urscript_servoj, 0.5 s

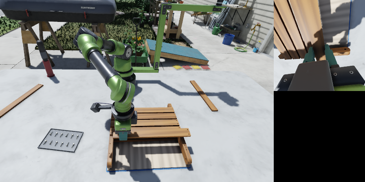R joints 35 61 68 77 -84 103 -90, 482 6 90, -15 0 -99, 99 -1 -15, 32. Camera 838 10 551, -80 8 -60, 7 100 5
servoj([0.6135, 1.0727, 1.1900, 1.3365, -1.4675, 1.7922, -1.5712])
rq_move(168)

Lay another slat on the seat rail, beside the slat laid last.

servoj([0.6301, 1.0959, 1.1687, 1.3223, -1.4726, 1.7656, -1.5990])
rq_move(255)
